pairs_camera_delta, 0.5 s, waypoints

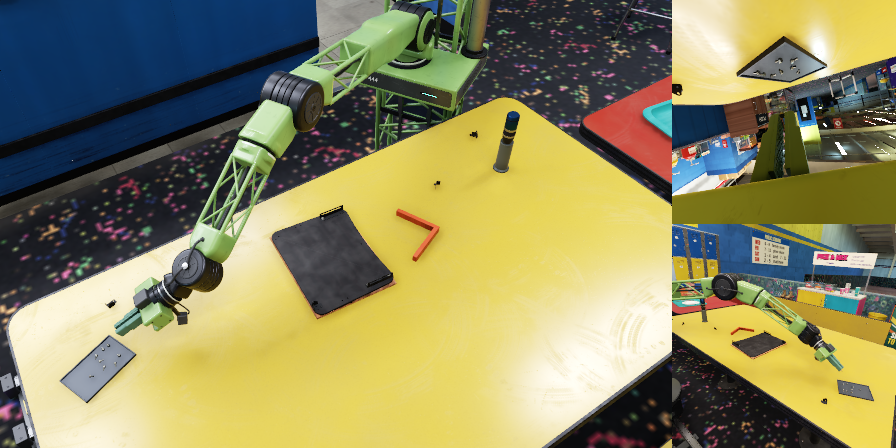R -504 248 1327, -80 59 10, 41 66 -63, 5. Base. Camera 1971, -3 -68 -73

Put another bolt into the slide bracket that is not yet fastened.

position x=-1 y=+1 z=+1 grip=-5 | base forward=-13 left=+7 turn_left=+0.1
